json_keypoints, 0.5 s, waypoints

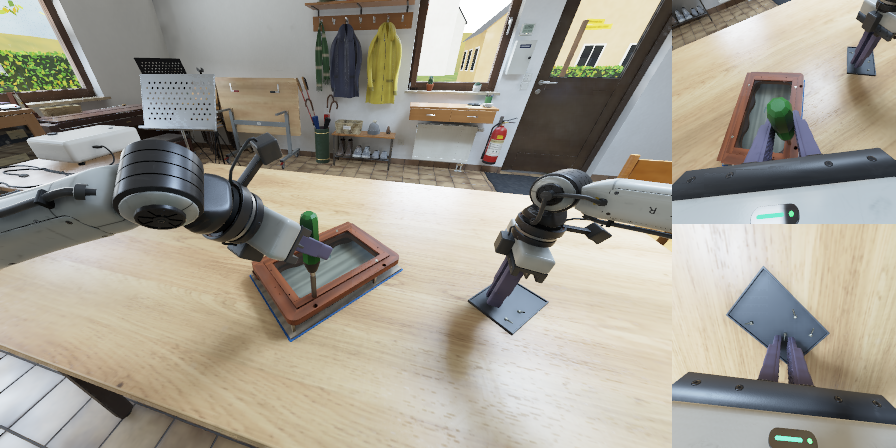R 511 -348 17, 1 3 -100, -91 41 0, 12. L 495 35 169, 55 -45 -71, -64 -77 0, 30. Base. Camera 159 0 439, 84 0 -55, 0 -100 0
{"right": {"points": [509.5, -351.9, 136.7, 525.8, -354.5, 16.8, 496.7, -341.3, 16.8]}, "left": {"points": [429.9, 89.8, 253.9, 479.6, 16.4, 169.3, 511.2, 54.5, 169.3]}, "base": [0.0, 0.0, 0.000]}

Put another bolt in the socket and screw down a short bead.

{"right": {"points": [512.1, -348.3, 134.0, 527.4, -354.8, 14.0, 496.7, -340.9, 14.1]}, "left": {"points": [430.1, 89.8, 254.1, 488.9, 27.8, 169.3, 501.7, 43.2, 169.3]}}
